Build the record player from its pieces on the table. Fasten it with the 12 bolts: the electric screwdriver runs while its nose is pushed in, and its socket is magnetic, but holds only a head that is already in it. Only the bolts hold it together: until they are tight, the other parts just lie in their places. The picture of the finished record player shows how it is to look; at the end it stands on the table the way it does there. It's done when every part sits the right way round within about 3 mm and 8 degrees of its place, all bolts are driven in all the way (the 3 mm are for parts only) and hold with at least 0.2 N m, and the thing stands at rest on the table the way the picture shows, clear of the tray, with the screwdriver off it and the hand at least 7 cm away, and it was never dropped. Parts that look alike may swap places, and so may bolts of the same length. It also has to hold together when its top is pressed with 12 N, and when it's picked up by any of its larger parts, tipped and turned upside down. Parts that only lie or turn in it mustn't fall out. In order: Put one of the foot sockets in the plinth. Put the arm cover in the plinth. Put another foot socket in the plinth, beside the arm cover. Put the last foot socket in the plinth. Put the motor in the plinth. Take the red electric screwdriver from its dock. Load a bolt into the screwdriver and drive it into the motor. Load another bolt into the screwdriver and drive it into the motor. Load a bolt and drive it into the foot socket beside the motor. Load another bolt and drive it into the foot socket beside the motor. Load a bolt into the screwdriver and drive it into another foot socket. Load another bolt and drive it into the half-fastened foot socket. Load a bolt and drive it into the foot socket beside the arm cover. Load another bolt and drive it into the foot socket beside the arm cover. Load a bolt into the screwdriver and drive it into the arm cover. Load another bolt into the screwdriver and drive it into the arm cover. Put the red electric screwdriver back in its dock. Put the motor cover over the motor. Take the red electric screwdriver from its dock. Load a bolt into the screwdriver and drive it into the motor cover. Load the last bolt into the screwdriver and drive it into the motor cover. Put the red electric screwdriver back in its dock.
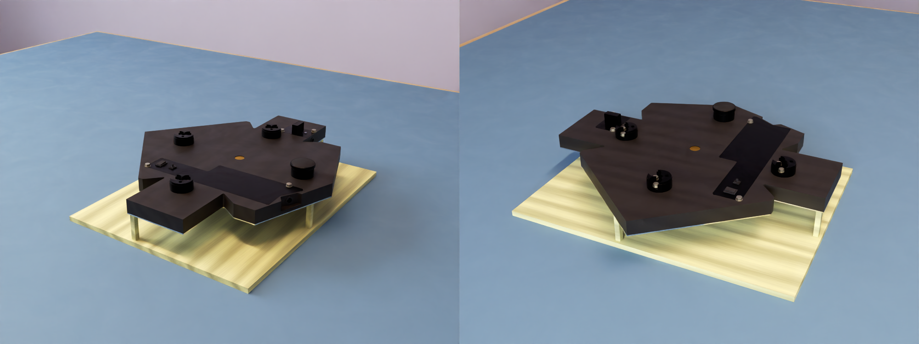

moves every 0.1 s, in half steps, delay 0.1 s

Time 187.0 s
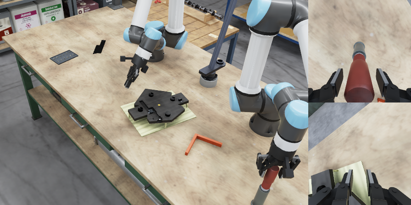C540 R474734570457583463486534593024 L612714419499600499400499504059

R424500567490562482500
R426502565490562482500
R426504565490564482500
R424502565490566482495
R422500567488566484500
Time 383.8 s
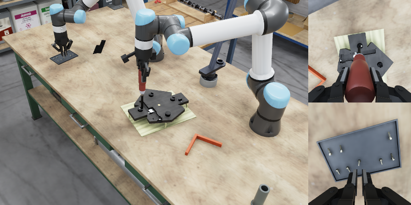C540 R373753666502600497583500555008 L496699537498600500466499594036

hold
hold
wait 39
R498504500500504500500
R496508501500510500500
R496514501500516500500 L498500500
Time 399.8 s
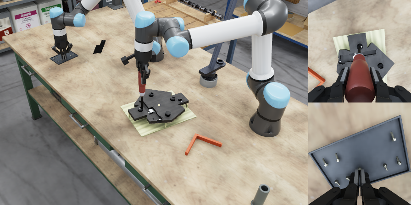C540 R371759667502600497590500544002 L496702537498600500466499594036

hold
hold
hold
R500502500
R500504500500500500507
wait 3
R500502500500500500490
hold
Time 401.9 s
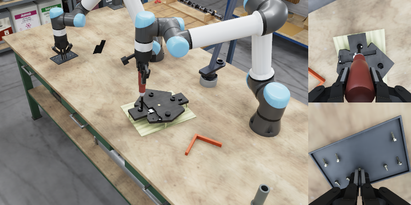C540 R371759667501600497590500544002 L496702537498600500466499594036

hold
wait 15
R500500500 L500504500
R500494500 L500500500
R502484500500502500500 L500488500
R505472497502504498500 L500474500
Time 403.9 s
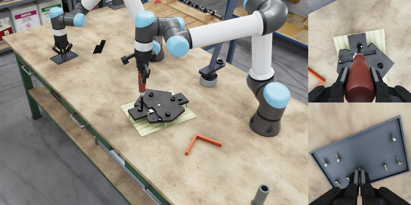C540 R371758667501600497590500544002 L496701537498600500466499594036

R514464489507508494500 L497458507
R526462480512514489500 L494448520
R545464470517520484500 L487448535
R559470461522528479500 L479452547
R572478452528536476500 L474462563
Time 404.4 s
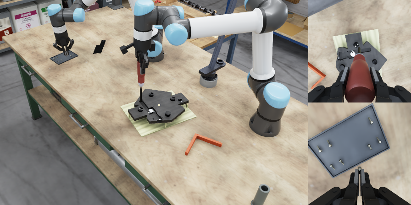C540 R379749662510599506594489532002 L494690542498600500466499594036

R583486446533540471500 L469472578
R588492441534542468500 L467480589
R588494441536544468500 L466486593
R588494441534544468500 L466488593
R589492438532544469500 L466488591
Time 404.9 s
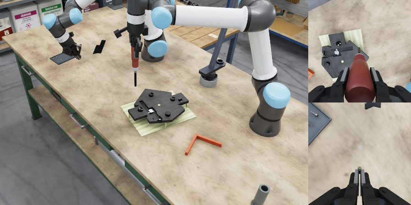C540 R401745647540588525592462487002 L485684564498600500466500594036

R591490436534544468500 L469488588
R591490438534544466500 L470492582
R589490438534546466500 L474498569
R587492437532546469500 L480506553
R587490437532544469500 L487508537
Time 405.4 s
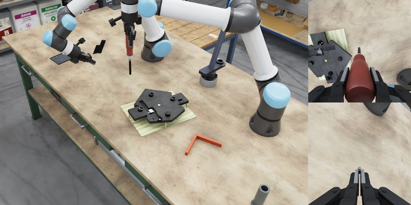C540 R425743630572565526565452441002 L478682586498600500466499594036

R589488436532546469500 L491510526
R587490437534546468500 L495508513500500502500
R583496436534546468500 L497508505
R580498434532546469500 L500504500
R584496433532548469500
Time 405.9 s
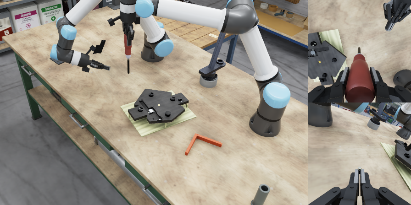C540 R448741613593536508522464409002 L476685591497600500466499594036

R583494436533546471500 L500498500
R581492436533544471500
R570492444528540476500
R558494455523534481500
R542496469518526486500
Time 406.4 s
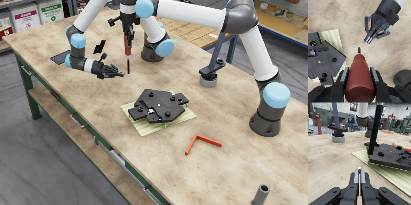C540 R468739596597514479480491402002 L476685591497600500466499594036

R528496480512518489500
R514498489507510494500
R505500495502504498500
hold
R500500500
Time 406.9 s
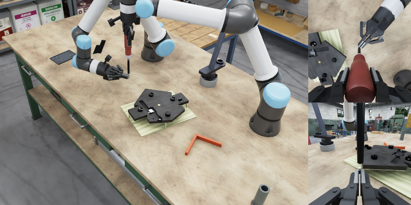C540 R474738592595509469469500405002 L476685591497600500466499594036

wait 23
L500502500
L498504502
L498506502
L498506500
L500506500
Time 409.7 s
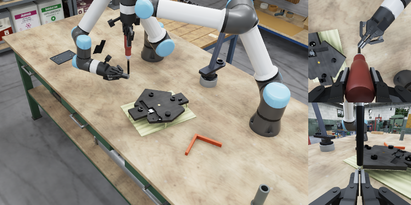C540 R474738592595509469469500405002 L476686591498600500466499594036

L500504500
L500502500
L500502500
L500504500
L500506500
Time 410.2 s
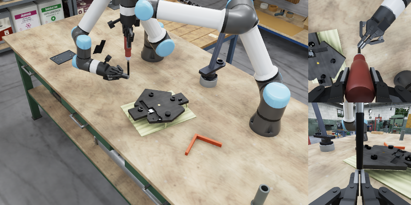C540 R474738592595509469469500405002 L476688591497600501466499594036

R500498500 L500508502
L500508502
hold
hold
L500500500
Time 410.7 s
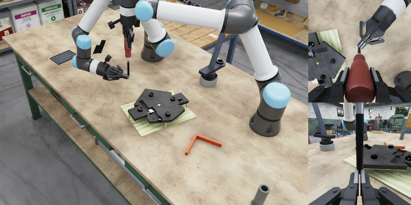C540 R474738592595510469469500405002 L476689591497600500466499594036

L500496500
hold
hold
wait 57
R500500500500500500514
R500500500500500500509
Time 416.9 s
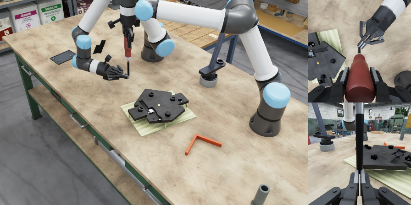C540 R474738592595510469469500405002 L476688591497600500466499594036

hold
L500496500
R498500500
R495500503 L502494500
R489500504 L505494497
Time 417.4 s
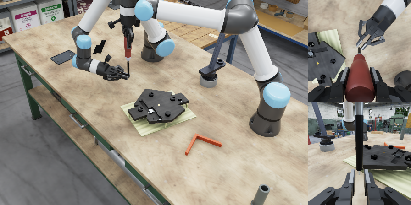C540 R474738592595510469469500405015 L476689591497600500466499594036

R479498508502500502500 L516492488
R468496515503500505500 L526494478
R454498526504502509500 L538496467
R442502535507502515500 L549500459
R427504544508502521500 L563502452
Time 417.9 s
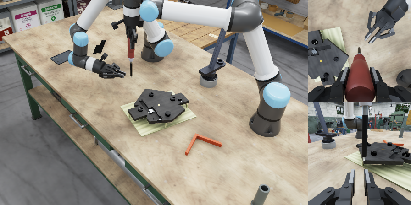C540 R466738596594514469468501405015 L481688587497600500466499594036

R421504551512502526500 L573506448
R418504556514504528500 L573512448
R416506558514504530495 L565516452
R413506561513502532500 L553520458
R415508561513502532500 L541522469
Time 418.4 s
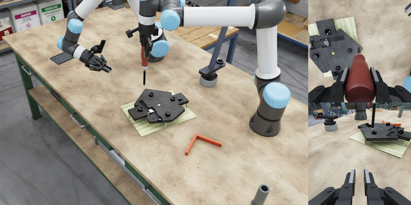C540 R445739610587538468464503407010 L499691573497600501466498594036

R412508559515504532500 L528522478
R414508557515504532500 L516518487
R414504557515502534500 L507514494
R414504557515502534500 L502510498
R413502555515504532500
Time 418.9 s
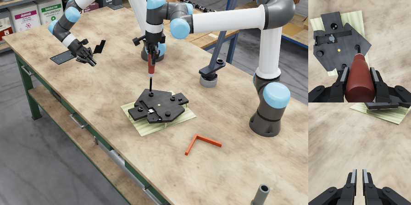C540 R422741626571564472460504408010 L506697568497600500466499594036

R414504557515504532503
R416504556515502532503
R414506559515502532494
R416506558515504532500
R414508559515504532500
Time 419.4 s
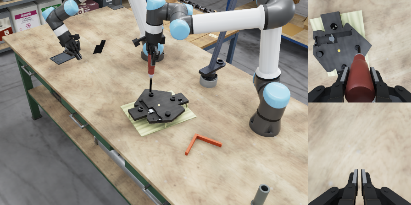C540 R399742642549585480456504410004 L506697568497600500466499594036

R412506559515504534500
R410504560515504534500
R410504560515504532500
R414506557515504532500
R419508552514502530500
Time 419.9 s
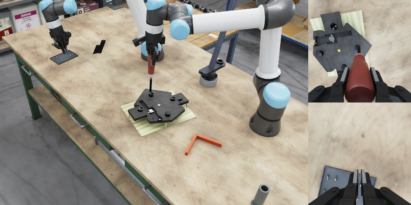C540 R375743658522597490451503413005 L506697568497600500466499594036

R426510548512502528500
R441518539511502522500
R455522530508502519495
R471526518505502513500
R485526507504500507500
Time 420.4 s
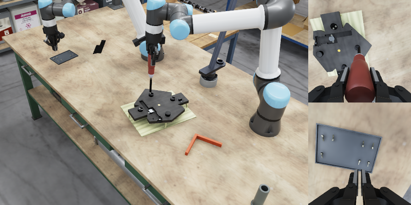C540 R358746670501600500448500414000 L506697568497600500466499594036

R494520499
R500516498
hold
hold
hold
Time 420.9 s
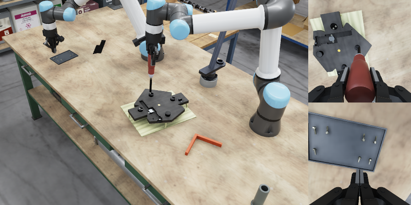C540 R356751671498600501448500414000 L506697568497600500466499594036

hold
hold
hold
hold
hold
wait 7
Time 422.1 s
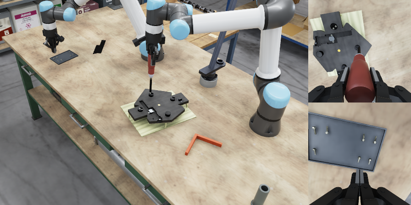C540 R356751671498600501448500414000 L506697568497600500466499594036

hold
hold
hold
hold
hold
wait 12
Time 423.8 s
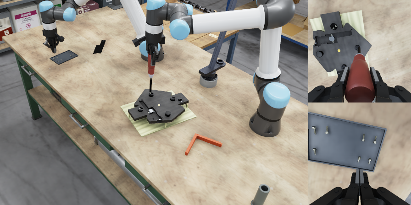C540 R356751671498600501448500414000 L506697568497600500466499594036

hold
hold
hold
hold
hold
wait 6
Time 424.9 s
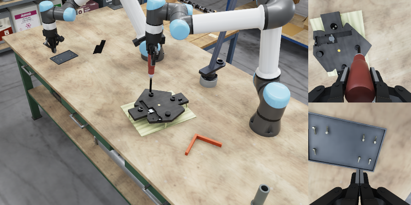C540 R356751671498600501448500414000 L506697568497600500466499594036

hold
hold
hold
hold
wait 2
R500504500
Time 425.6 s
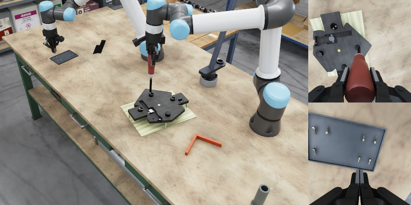C540 R356751671498600501448500414000 L506697568497600500466499594036

R502508500 L500500500
R505516497
R505522497 L500502500
R504524497
R504520499 L500502500
